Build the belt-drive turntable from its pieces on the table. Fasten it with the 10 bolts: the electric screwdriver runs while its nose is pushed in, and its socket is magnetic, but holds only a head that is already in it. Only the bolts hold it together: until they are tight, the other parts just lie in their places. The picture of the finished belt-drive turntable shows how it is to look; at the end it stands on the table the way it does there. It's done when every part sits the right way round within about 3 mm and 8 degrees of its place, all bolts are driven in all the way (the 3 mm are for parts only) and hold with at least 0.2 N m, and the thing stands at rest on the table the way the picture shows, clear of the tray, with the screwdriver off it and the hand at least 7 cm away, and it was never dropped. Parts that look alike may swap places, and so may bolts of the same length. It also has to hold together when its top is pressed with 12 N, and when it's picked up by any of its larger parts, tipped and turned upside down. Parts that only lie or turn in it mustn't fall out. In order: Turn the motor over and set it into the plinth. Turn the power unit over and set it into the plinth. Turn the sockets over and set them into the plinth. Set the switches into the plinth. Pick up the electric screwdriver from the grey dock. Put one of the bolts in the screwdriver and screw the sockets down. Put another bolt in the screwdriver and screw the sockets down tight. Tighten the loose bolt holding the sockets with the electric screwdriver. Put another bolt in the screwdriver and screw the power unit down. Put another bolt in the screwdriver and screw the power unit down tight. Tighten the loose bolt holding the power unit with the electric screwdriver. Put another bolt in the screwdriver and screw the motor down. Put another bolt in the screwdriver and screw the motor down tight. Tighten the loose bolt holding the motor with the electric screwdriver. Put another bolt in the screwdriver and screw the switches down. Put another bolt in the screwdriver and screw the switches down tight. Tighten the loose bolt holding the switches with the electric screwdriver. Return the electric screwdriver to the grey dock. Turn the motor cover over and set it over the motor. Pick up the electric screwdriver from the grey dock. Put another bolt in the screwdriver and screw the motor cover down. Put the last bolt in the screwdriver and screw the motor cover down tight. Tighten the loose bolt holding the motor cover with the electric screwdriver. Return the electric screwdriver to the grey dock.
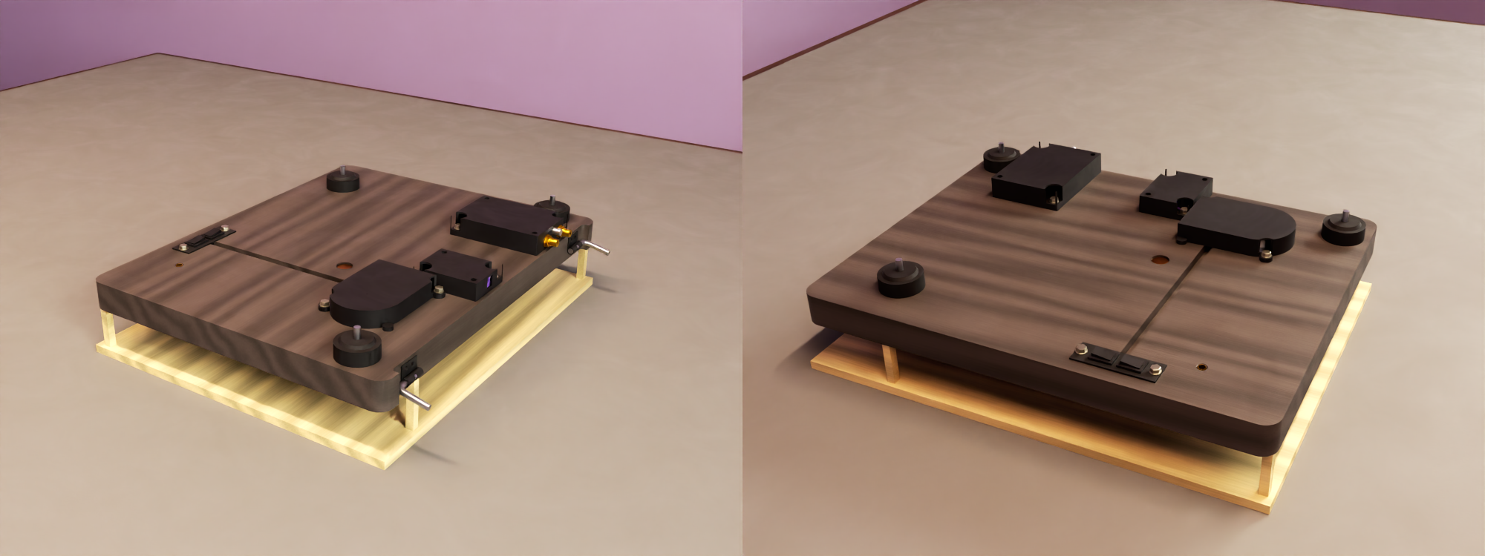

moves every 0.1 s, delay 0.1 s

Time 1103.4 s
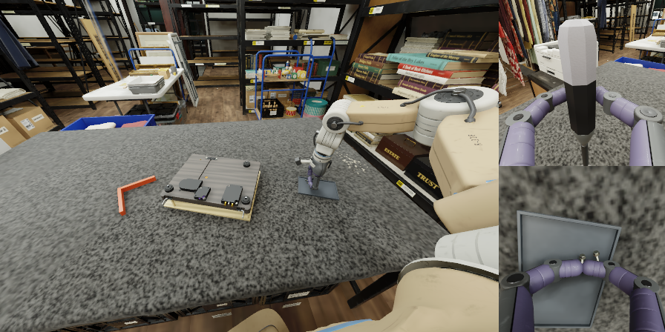C539 R559625369499599514511487599000t500493630i500507631e593534324 L321553288421510560561499579025t500520645i500479646e378591201 E472539

R500499499 Lt500471486
hold
hold
hold
hold
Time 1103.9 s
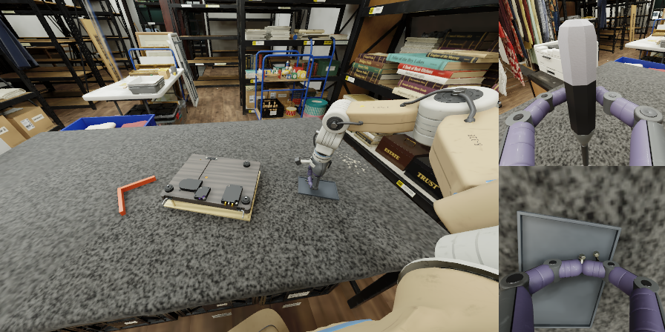C539 R559625369499599514511487599000t500493630i500507631e593534324 L321553288421510560561499579025t500520645i500479646e378591201 E472539

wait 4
R501498499
R501495499
R503494498499500502500
R506495495495499504500
